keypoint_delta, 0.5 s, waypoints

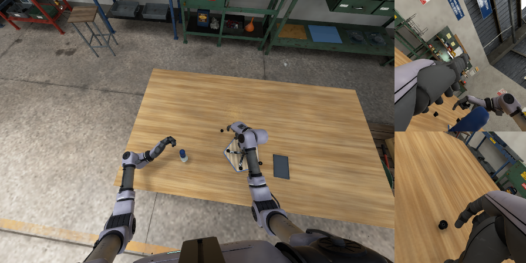R 227 796 296, -1 100 3, -50 -3 87, 33, tips 15 14 124, 23 79 126, 5 44 74, -11 40 66, -27 38 59. L -127 708 165, 97 -8 -23, -21 20 -96, 0, tips 65 -96 79, 24 -81 105, 5 -84 111, -14 -78 106, -33 -69 91. Base. Camera 890, 0 93 36, 100 0 0

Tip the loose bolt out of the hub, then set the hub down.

R547485442483500486524501508t500500500i500500500m500500500r500500500l500500499 L500500500t500500500i500500500m500501500r500500500l500500500 B500500500
